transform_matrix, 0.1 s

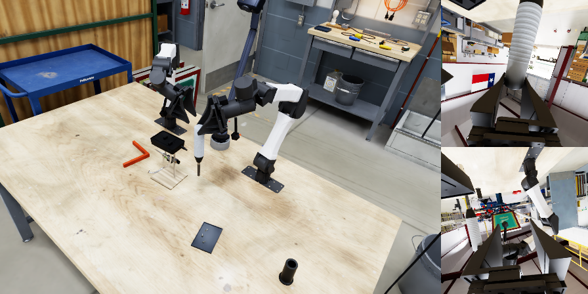R 246 17 275, -25 88 -40, -96 -27 -1, 58. L 370 175 351, 74 -60 -30, 63 78 -1, 36. Camera 1019 725 921, -65 -46 -60, -63 77 9
right matrix: 0.115 -0.963 -0.245 0.246 -0.383 -0.271 0.883 0.017 -0.916 -0.008 -0.400 0.275; gripper: 0.058
left matrix: -0.237 0.630 0.739 0.370 0.185 0.776 -0.603 0.175 -0.954 -0.006 -0.300 0.351; gripper: 0.036

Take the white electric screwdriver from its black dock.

right matrix: 0.114 -0.963 -0.245 0.246 -0.384 -0.270 0.883 0.017 -0.916 -0.007 -0.401 0.275
left matrix: -0.211 0.734 0.646 0.340 0.214 0.679 -0.702 0.145 -0.954 -0.010 -0.300 0.353; gripper: 0.026
